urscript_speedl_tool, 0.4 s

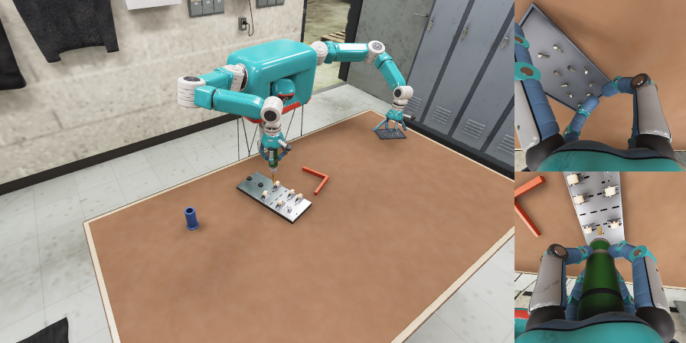R 59 670 872, 5 100 8, -99 4 15, 27, tips 0 -22 122, 22 0 122, 0 19 123, -20 0 122. L 718 849 1344, -8 99 -11, 16 -9 -98, 10, tips 0 11 111, 96 0 108, 0 -12 111, -90 0 114. Base. Camera 895, 0 65 76, 100 0 0

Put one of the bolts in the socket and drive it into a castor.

speedl(in_tool([0.058, 0.076, 0.012, -0.13, 0.21, -0.45]), a=5) # right
rq_move(229) # right
set_thumb([0.000, 0.000, 0.000]) # right
set_index([0.000, 0.000, -0.002]) # right
set_middle([0.000, 0.000, 0.000]) # right
set_ring([0.000, 0.000, 0.000]) # right
speedl(in_tool([0.159, -0.044, 0.006, 0.13, 0.25, -1.27]), a=5) # left
rq_move(235) # left
set_thumb([0.000, 0.000, 0.000]) # left
set_index([0.000, 0.000, 0.000]) # left
set_middle([0.000, 0.000, 0.000]) # left
set_ring([0.000, 0.000, 0.000]) # left
set_base([0.000, 0.000, 0.000])
